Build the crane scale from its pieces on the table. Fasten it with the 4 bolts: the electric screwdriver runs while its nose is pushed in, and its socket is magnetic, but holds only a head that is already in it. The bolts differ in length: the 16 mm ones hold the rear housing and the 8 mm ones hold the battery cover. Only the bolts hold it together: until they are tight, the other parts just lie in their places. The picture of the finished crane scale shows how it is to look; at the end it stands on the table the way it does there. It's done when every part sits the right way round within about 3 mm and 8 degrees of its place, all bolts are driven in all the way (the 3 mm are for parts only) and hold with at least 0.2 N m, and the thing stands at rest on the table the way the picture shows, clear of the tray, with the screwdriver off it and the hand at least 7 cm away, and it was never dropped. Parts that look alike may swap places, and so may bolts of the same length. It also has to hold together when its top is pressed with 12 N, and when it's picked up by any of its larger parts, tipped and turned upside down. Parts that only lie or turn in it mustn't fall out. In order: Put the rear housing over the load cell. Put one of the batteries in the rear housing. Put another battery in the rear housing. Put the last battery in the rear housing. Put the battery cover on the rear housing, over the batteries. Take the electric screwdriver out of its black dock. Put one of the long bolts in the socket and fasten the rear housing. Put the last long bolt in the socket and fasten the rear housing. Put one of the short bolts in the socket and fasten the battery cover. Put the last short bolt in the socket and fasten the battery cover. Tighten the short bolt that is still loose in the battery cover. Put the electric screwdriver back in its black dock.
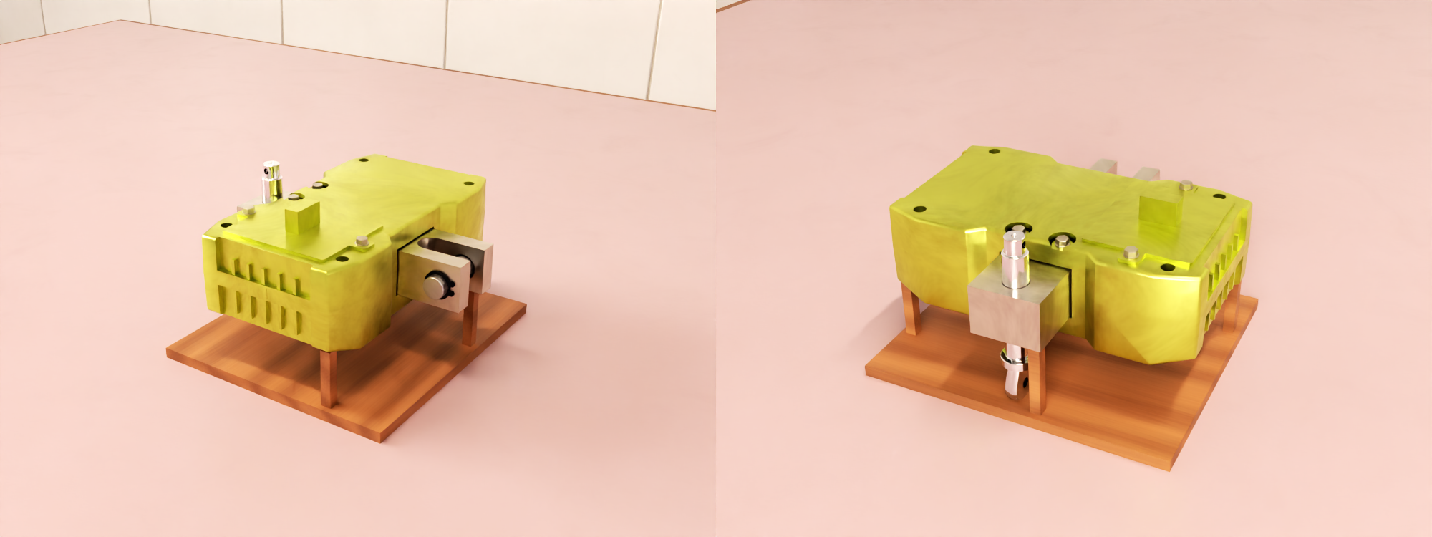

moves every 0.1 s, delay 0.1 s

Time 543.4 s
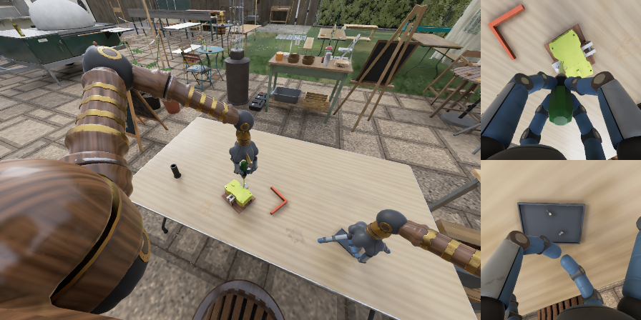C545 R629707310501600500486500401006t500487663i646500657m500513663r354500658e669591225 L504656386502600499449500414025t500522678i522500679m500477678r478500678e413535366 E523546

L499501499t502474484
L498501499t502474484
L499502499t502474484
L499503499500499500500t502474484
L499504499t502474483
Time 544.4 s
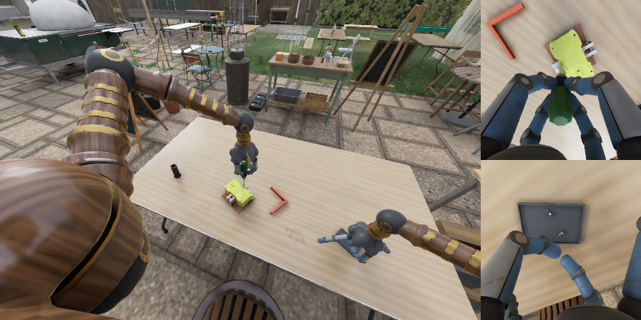C545 R629707310501600500486500401006t500487663i646500657m500513663r354500658e669591225 L504657386502600500449500414025t500522678i522500679m499477678r478501678e413536366 E523546

Lt502474483
Lt502474483
Lt502474484i460501471
Lt502474484
Lt502474484
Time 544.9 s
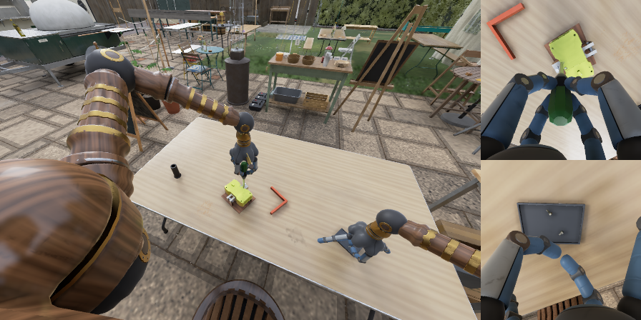C545 R629707310501600500486500401006t500487663i646500657m500513663r354500658e669591225 L504657386502600500449501414025t500522678i522500679m499477678r478501678e413536366 E523546

L498502498t502474484
L498502497t502474484m501537474
Lt502474484r539499472
Lt502474484
Lt502474484
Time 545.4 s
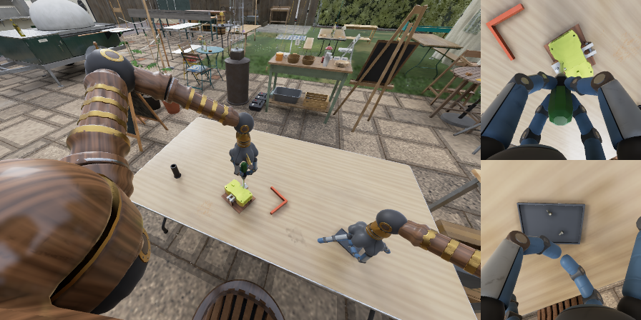C545 R629707310501600500486500401006t500487663i646500657m500513663r354500658e669591225 L504658386501600500449500414025t500522678i522500679m500477678r478500678e413536366 E523546

Lt502474484i461500472
L499498500t502474484
Lt502474484i460500472
L499498500t502474484r539500472
Lt502474484
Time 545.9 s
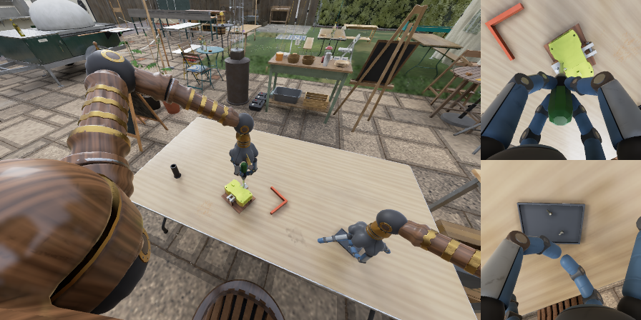C545 R629707310501600500486500401006t500487663i646500657m500513663r354500658e669591225 L504658386502600499449500414025t500522678i522500679m500477678r478500678e413536366 E523546

L498498499t502474484
Lt502474484
L499498498t502474484
Lt502474484
Lt502474484m499537475
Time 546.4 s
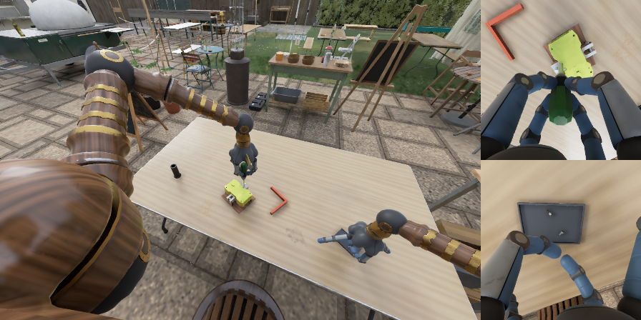C545 R629707310501600500486500401006t500487663i646500657m500513663r354500658e669591225 L503658386502600499449500414025t500522678i522500679m500477678r478500678e413536366 E523546

L499499499t502474483i460500471m499537474
Lt502474483
Lt502474483
Lt502474483
Lt502474483
Lt502474483
L500499499t502474483
L500500499t502474483
L499501499t502474483
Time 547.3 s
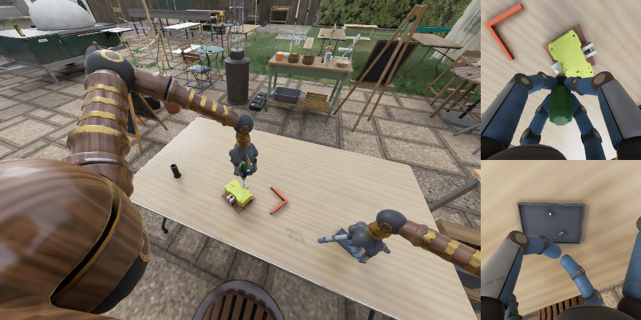C545 R629707310501600500486500401006t500487663i646500657m500513663r354500658e669591225 L504658386502600500449500414025t500522678i522500679m500477678r478500678e413536366 E523546

L498501499t502474484
L499501499t502474483m500537474
L499502499t502474483
L500503499t502474484
Lt502474484
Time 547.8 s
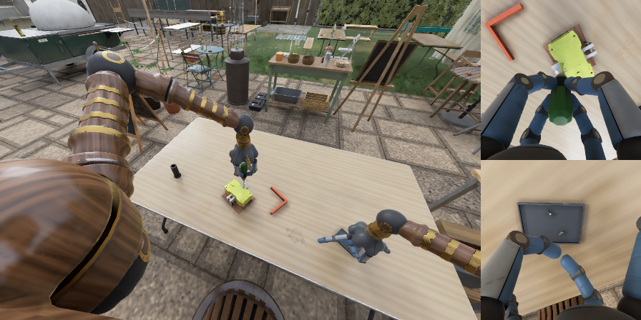C545 R629707310501600500486500401006t500487663i646500657m500513663r354500658e669591225 L504659386502600500449500414025t500522678i522500679m500477678r478500678e413537367 E523546

L499502499t502474484
Lt502474484
L499502498t502474484
Lt502474484
L499502499t502474484
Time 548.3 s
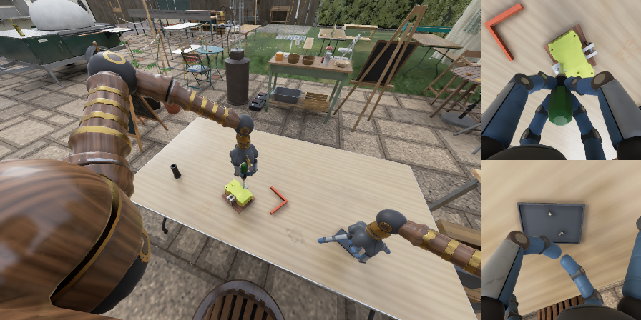C545 R629707310501600500486500401006t500487663i646500657m500513663r354500658e669591225 L504660386502600500449500414025t500522678i522500679m500477678r478500678e413538367 E523546

Lt502474484
Lt502474484
L498502499t502474484
Lt502474484
L499502499t502474484
